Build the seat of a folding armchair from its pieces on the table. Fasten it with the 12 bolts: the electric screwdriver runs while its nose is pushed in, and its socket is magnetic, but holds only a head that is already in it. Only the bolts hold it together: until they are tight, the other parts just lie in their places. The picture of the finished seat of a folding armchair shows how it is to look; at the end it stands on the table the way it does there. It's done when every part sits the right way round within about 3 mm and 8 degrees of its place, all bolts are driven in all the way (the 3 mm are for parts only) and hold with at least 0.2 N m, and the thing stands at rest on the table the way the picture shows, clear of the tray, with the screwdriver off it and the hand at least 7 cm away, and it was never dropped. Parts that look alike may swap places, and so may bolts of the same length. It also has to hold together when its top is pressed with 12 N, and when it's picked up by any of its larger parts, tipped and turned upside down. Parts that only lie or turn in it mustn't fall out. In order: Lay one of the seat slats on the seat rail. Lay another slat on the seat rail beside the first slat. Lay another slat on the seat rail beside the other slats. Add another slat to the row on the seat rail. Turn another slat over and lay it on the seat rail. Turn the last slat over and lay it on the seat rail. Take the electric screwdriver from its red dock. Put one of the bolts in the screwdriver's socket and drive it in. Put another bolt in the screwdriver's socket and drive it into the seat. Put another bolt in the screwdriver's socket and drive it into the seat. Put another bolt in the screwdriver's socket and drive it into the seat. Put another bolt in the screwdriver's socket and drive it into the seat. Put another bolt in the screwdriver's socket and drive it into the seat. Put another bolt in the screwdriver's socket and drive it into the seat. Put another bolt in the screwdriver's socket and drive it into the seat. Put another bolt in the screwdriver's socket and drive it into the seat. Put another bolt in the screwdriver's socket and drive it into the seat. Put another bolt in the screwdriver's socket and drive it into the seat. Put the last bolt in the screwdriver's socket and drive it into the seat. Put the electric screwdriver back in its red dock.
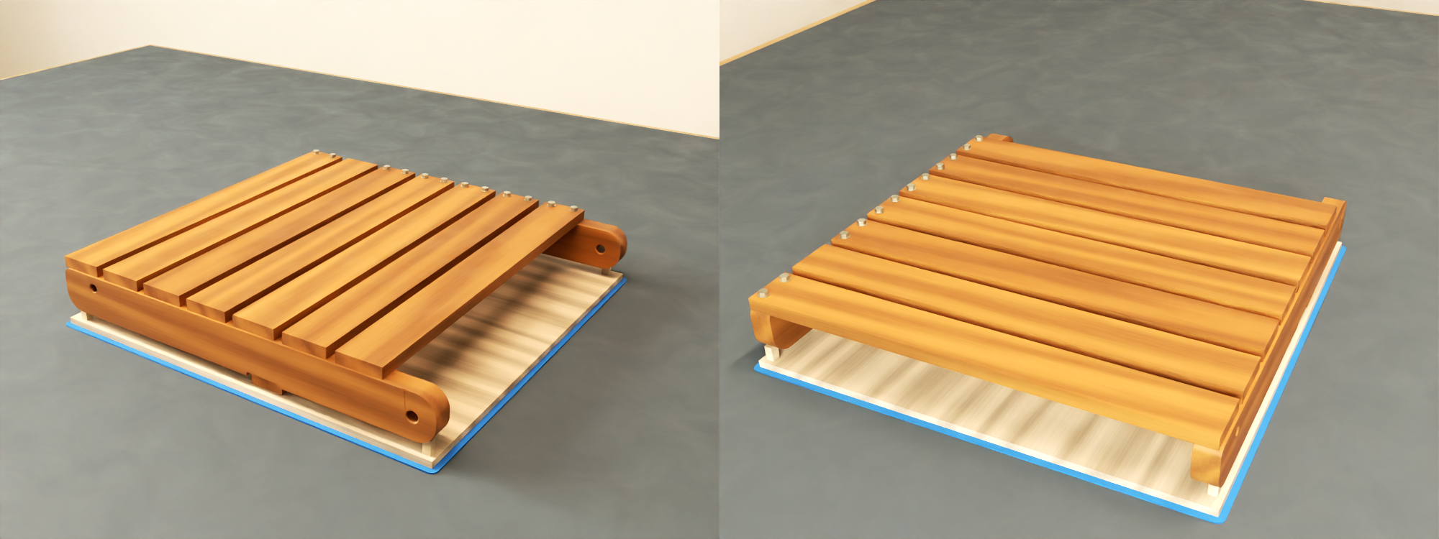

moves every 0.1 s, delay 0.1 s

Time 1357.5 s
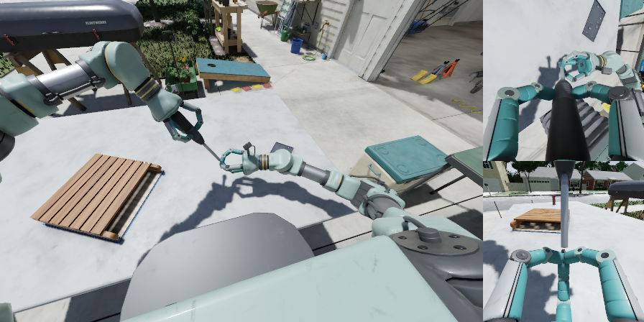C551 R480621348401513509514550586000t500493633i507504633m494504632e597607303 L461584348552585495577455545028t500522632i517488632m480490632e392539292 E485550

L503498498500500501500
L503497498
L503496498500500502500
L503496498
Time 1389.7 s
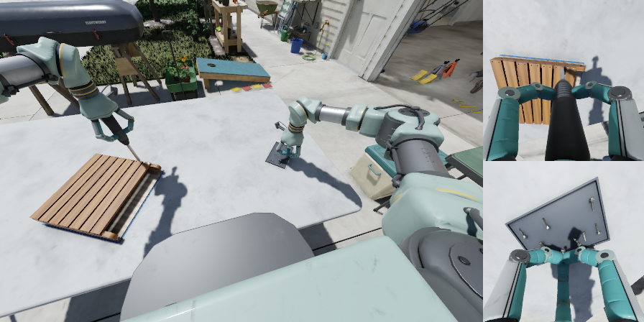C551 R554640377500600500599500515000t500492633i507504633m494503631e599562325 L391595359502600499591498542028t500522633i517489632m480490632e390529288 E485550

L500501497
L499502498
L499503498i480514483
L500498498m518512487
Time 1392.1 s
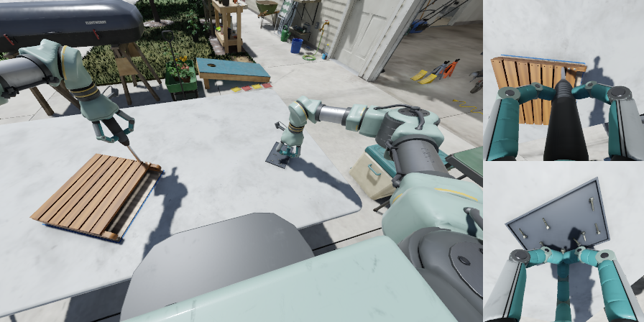C551 R554640377500600500599500515000t500492633i507504633m494503631e599562325 L391595359501600500591499542028t500522632i517489632m480490632e389529288 E485550

hold
hold
Lt501484490
Lm518512487
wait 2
Lt501484489
L500501498t500491495i489508492m510507494
L500503498t500500501i499500500m501500500
L500506498t500499500
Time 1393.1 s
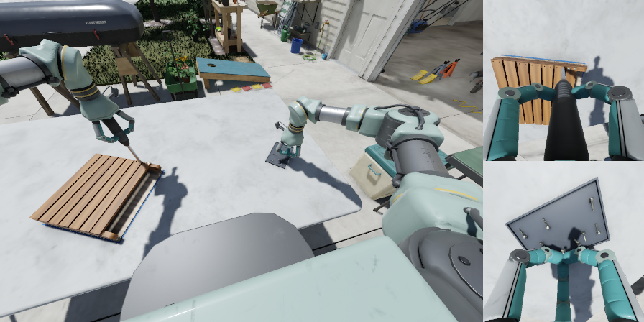C551 R554640377500600500599500515000t500492633i507504633m494503631e599562325 L391595359501600500591499542028t500522633i517489632m480490633e389529288 E485550

L500509498t500499500
L499510498i499501500m501501500
L499511498
L499513498i500503499m502500499
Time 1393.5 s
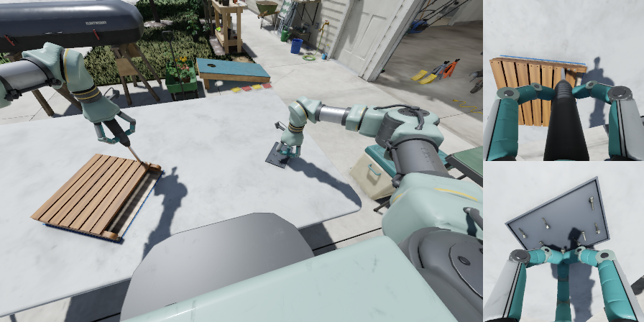C550 R554640377500600500599500515000t500492633i507504633m494503631e599562326 L390597359501600501591499542030t500523633i518488633m479489633e389531289 E485550

L499515498t500497499i497504498m505501498
L499517498t500498499i498502499m503501499
L498518498t500501500i500500501m500501501
L498519497i500499501
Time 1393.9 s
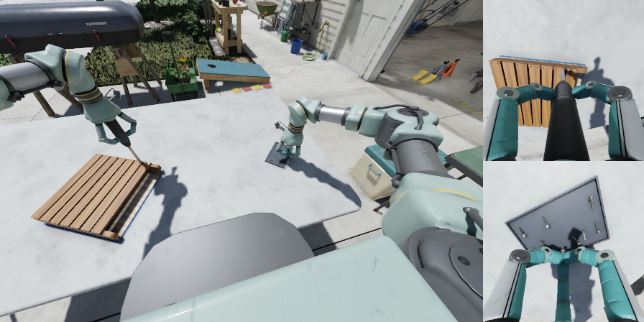C550 R554640377500600500599500515000t500492633i507504633m494503631e598562327 L390597360501600501591499542030t500523632i518488632m479489632e389531290 E485550

L498520497
L498520497t500493497i492507495m509504495
Lt500486493i484512488m518509488
L498521497t500482489i478515481m524513482
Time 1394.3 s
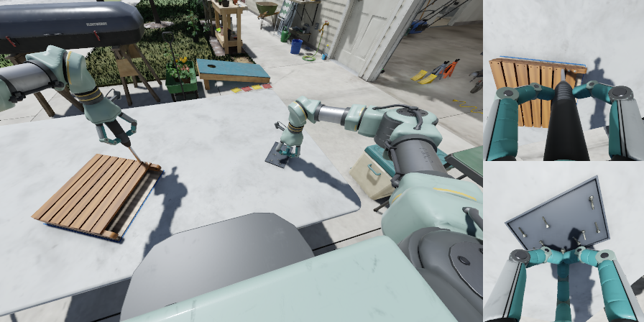C550 R553640378500600500599500515000t500492633i507504633m494503631e597562327 L390598360501600501591499542030t500523632i517488633m478489633e389532290 E485550

hold
L498521497498501500500
hold
hold
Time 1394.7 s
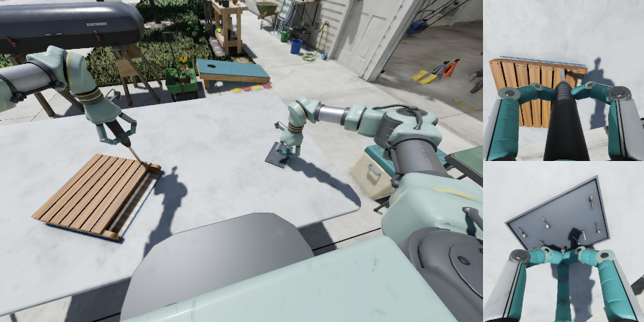C550 R553640378500600500599500515000t500492633i507504633m494503631e597562327 L390598360501600501591499542028t500522632i517488632m479489632e389532290 E485550

hold
L498521496
hold
hold
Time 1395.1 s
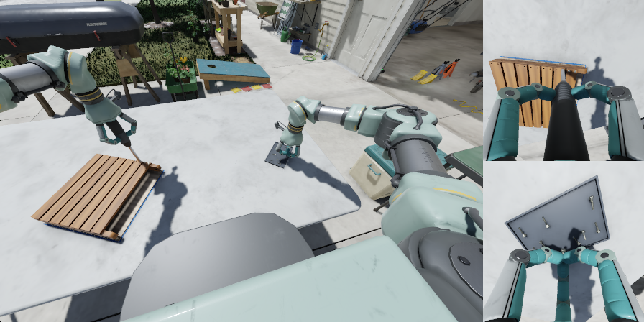C550 R553640378500600500599500515000t500492633i507504633m494503631e597562327 L390598360500600501591499542028t500522632i517488632m479489632e389532291 E485550

hold
L498521496
hold
L498521496
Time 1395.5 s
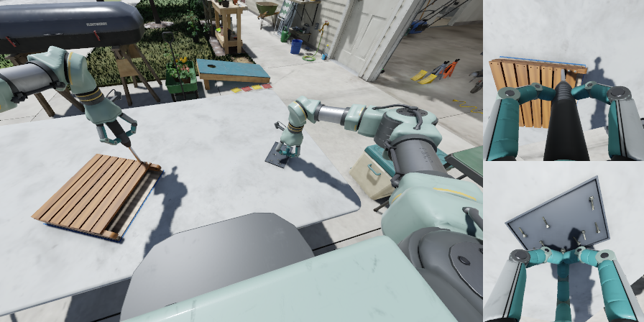C550 R553640378500600500599500515000t500492633i507504633m494503631e597562327 L390598360500600501591499542028t500522632i517488632m479489632e389532290 E485550

hold
L498522497
hold
hold
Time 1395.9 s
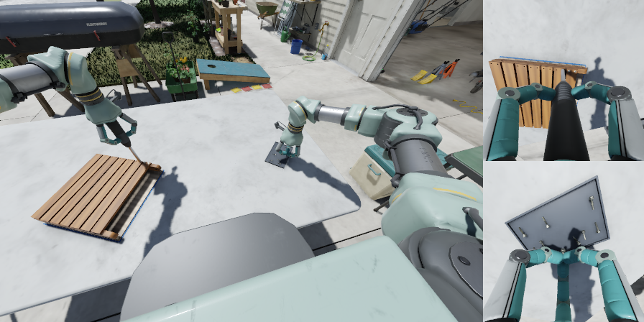C550 R553640378500600500599500515000t500492633i507504633m494503631e597562327 L390598360500600501591499542028t500522632i517488632m479489632e389532290 E485550

L498521496
hold
hold
L498522496
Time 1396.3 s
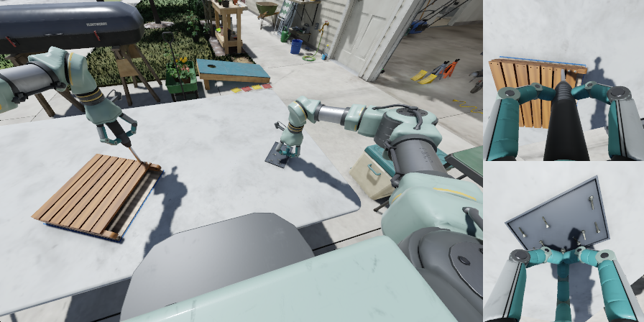C550 R553640378500600500599500515000t500492633i507504633m494503631e597562327 L390598360500600501591499542028t500522632i517488632m479489632e389532291 E485550

hold
L498521496
hold
L498521497
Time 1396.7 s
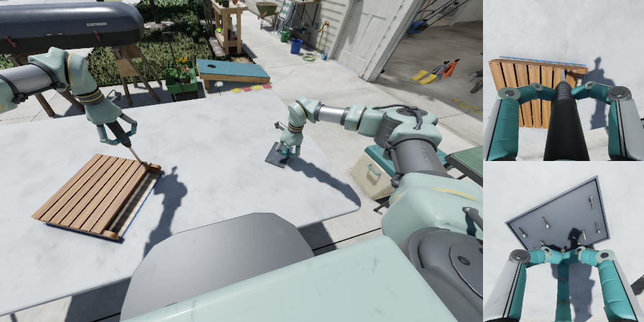C550 R553640378500600500599500515000t500492633i507504633m494503631e597562327 L390599360500600501591499542028t500522632i517488632m479489632e389532291 E485550

L498522497
hold
L498521496
hold
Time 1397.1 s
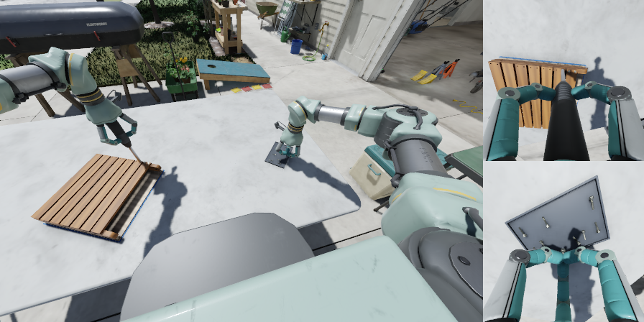C550 R553640378500600500599500515000t500492633i507504633m494503631e597562327 L390599361500600501591499542028t500522632i517488632m479489632e389532291 E485550

hold
L498521496
hold
L498521496
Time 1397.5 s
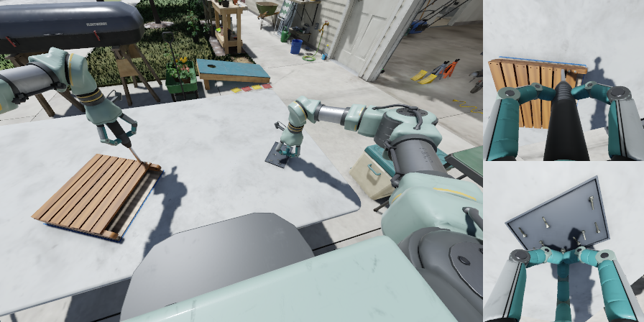C550 R553640378500600500599500515000t500492633i507504633m494503631e597562327 L390599360500600501591499542028t500522632i517488632m479489632e389532291 E485550

hold
L498522497
hold
hold
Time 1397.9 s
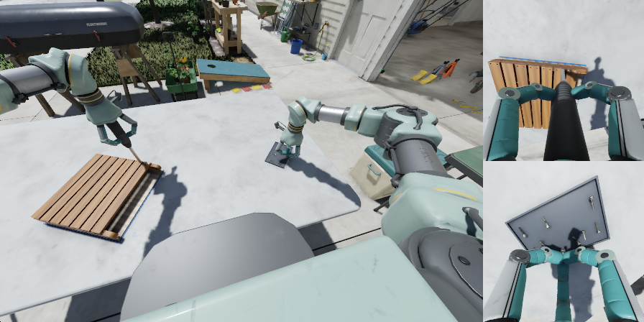C550 R553640378500600500599500515000t500492633i507504633m494503631e597562327 L390599360500600501591499542028t500522632i516488632m479489632e389532291 E485550

hold
hold
hold
L498521496
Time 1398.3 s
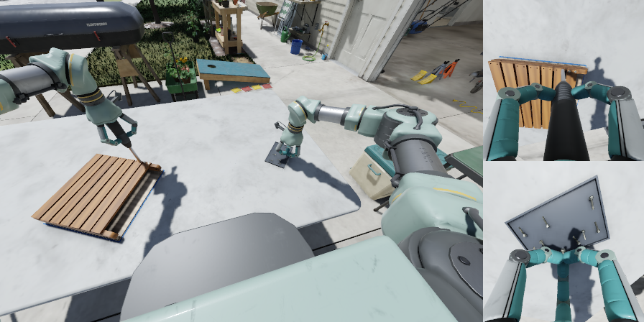C550 R553640378500600501599500515000t500492633i507504633m494503631e597562327 L390599361500600501591499542028t500522632i517488632m479489632e389533291 E485550

hold
hold
Le497517501
hold
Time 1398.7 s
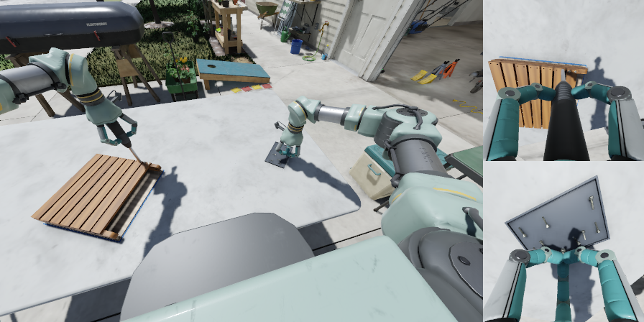C550 R553640378500600500599500515000t500492633i507504633m494503631e597562327 L390599360500600501591499542028t500522632i517488632m479489632e389532291 E485550

hold
hold
hold
hold
